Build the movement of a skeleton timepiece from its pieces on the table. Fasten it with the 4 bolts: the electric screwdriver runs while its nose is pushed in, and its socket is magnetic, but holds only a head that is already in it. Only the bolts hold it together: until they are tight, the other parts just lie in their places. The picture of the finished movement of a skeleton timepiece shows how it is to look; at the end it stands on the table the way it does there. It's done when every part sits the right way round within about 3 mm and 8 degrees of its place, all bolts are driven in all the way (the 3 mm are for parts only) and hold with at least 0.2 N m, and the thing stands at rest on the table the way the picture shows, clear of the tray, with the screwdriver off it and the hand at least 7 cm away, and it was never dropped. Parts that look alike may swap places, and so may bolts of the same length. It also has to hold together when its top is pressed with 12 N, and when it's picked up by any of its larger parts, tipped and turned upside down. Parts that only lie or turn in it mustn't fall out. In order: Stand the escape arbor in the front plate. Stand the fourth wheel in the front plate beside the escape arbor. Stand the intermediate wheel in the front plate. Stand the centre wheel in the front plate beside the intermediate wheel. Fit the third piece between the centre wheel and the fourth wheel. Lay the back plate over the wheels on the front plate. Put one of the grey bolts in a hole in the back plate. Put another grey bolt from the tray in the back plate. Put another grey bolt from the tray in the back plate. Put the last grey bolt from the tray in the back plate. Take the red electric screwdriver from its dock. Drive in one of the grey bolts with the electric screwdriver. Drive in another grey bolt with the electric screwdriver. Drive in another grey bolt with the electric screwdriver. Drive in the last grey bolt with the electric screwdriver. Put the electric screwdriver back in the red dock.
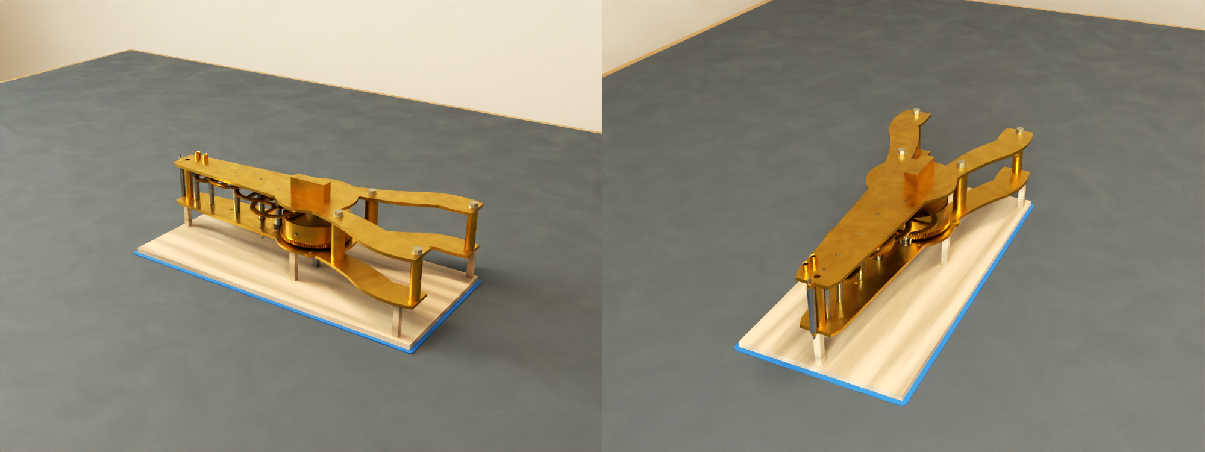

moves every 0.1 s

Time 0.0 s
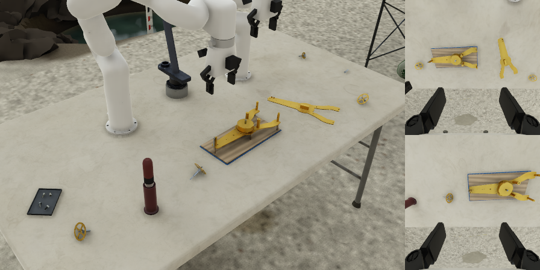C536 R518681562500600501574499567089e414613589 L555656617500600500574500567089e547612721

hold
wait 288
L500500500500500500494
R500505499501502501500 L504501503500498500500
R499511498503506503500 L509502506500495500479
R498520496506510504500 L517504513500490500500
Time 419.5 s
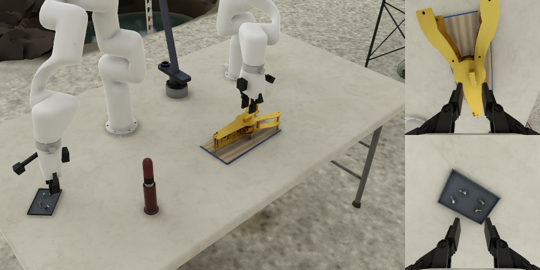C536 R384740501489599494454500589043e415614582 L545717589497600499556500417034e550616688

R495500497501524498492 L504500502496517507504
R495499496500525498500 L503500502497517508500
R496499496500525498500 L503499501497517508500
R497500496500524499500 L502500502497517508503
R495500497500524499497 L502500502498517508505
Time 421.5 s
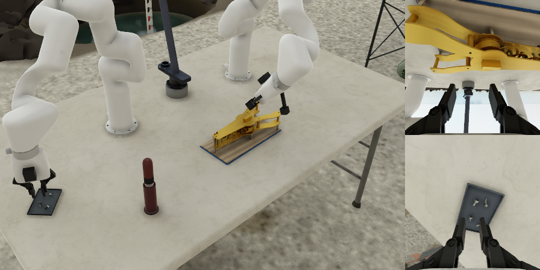C536 R374740494501600500596499527025e412618572 L551716596453579539436500423058e570631671

R500499499500506500500 L502499501504513504500
L501500501504508503500
L501500501503505502505
hold
hold
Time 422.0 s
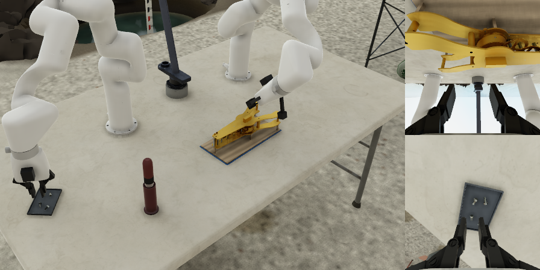C536 R374740493501600500598499521022e412618572 L552716596455575550426500433063e572636665

L499500500500500500497
L500500500
hold
hold
hold
hold
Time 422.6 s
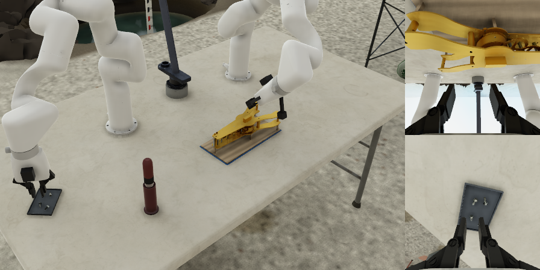C536 R374740493501600500598499522022e412618572 L552716596455575550426500433061e572636665

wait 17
R500502500500500500503
R499506501500501500503
R499510501500501500494
R499512501
R499511501500500500489
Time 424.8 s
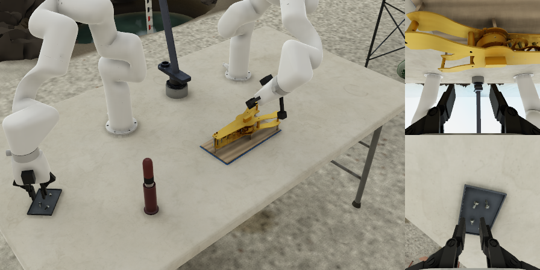C536 R374743494501600500598499521025e412620569 L552716596455575549426500433061e572636665

R499511501500501500500
R499508500
R500506500
R500504500
hold
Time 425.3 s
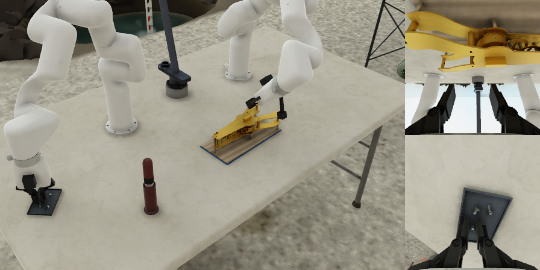C536 R374748494501600500598499520014e411621567 L552716596455575549426500433061e572636665

R500500499
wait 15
R500501500
R500502500
R500502500
R500502500
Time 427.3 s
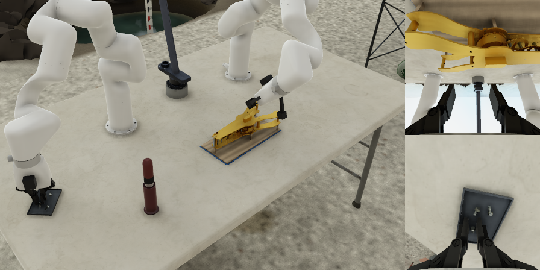C536 R374748494501600500598499520014e411621566 L552716596455575550426500433061e572636665

R500502500
R500502500
R500502500
R500502500
hold
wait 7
